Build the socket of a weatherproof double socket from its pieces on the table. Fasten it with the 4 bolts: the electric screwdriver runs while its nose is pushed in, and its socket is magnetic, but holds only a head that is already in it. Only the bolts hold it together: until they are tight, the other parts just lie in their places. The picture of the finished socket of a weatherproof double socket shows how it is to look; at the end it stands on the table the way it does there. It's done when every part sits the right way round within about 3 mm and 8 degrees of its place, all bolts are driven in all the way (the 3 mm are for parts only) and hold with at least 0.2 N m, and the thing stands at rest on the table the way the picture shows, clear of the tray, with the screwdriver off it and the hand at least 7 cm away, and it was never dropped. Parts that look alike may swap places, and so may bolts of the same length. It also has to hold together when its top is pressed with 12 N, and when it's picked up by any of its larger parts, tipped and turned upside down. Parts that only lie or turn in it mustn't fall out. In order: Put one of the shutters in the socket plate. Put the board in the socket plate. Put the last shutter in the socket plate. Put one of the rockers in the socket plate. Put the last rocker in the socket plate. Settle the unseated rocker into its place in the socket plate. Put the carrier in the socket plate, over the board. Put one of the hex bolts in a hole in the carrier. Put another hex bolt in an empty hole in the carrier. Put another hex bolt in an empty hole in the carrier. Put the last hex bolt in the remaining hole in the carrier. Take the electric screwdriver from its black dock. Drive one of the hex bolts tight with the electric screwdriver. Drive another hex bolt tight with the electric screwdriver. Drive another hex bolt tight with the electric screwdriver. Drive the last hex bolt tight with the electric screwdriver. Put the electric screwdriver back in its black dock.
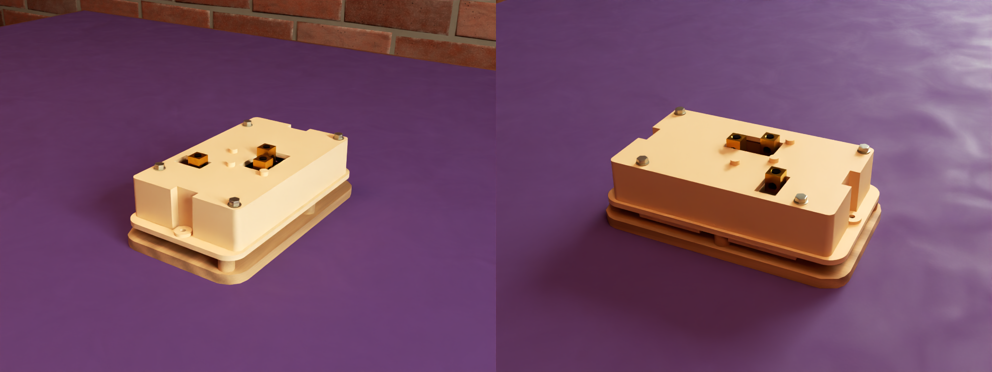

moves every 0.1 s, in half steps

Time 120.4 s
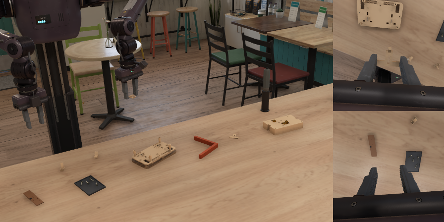C524 R368653583500600500569500572040e306558615 L452653640500600500430500429041e474546701

R498524504 L498524504e498530495
R498536504 L499534502e497544496
R498544504 L499544502e497550496
R499548502e512552499 L499550502e496556495
R499558502e512560499 L499558502e496562495
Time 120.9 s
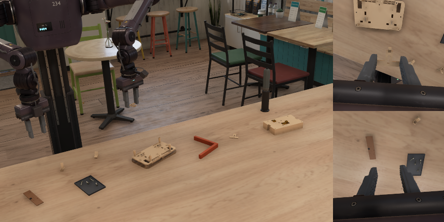C524 R368664583500600500569500572040e306568615 L452664641500600501430500429041e475558701

R499564502e509568500 L499564502e496568495
R498568504e509572500 L499566502e496572495
R496568503e507572499 L499568502e495572497
R499566502e507572499 L499568502e492570498
R497564501e507570499 L496564503e492568498
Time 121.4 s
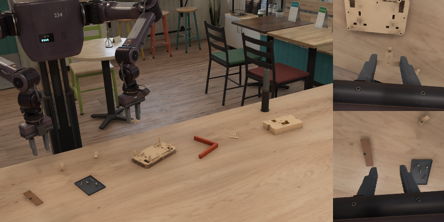C524 R368683583500600500569500572040e307587615 L452683640500600501430500429041e475577701

R498558504e506564497 L499558502e492564498
R498552504e506556497 L499552502e491556500
R499544502e506548497 L498544504e491548500
R499534502e506538497 L498532504e491538500
R499522502e506526497 L499522502
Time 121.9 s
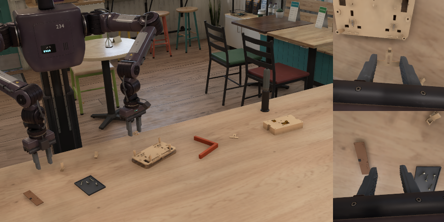C524 R368697583500600500569500572040e307601615 L452697641500600500430500429041e475591701

R497510501 L499512502e490514497
Re506506497
Le491500495
Re512498499
Le495500493
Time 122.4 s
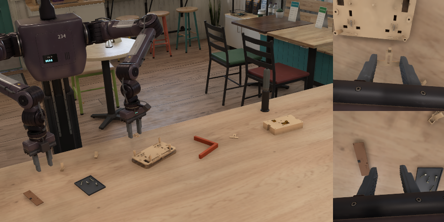C524 R368699583500600500569500572040e306603615 L452698641500600500430500429041e475591701

Re512498499
L498502504e497510496
Re512498499
Le496508498
Re512498499
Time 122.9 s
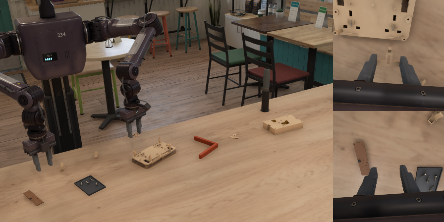C524 R368698582501600500569500572040e306603615 L452698640500600500430500429041e474591701

hold
L510498503
L523504512
L545502517
L567504527e518514534
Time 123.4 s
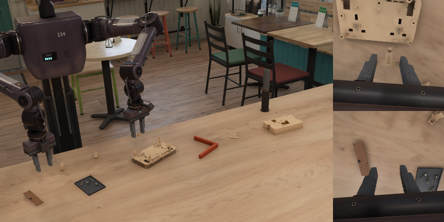C524 R368699583500600500569500572040e306603615 L457699642500600500430500429041e476591704

L581508532
L584512534
L566522526e512520524
L536538517
L514540508e500534496
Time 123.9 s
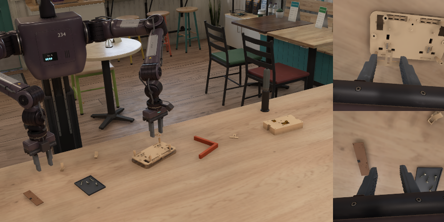C524 R368699583500600500569500572040e306603615 L476705649499600500430500429041e480596713

Re512502499 L501530503
L497514501
L497504501
hold
hold
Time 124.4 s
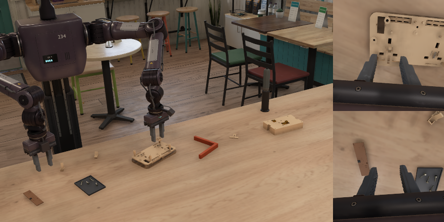C524 R368699583500600500569500572040e306603615 L476710649500600500430500429041e480600712

hold
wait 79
L499506502498502499500
L499514502
L499520502
L499524502
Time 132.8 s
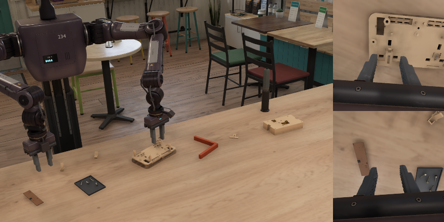C524 R368699583500600500569500572040e306603615 L477712649500600500429500429041e480601712

L496522503
L497516501
hold
hold
hold
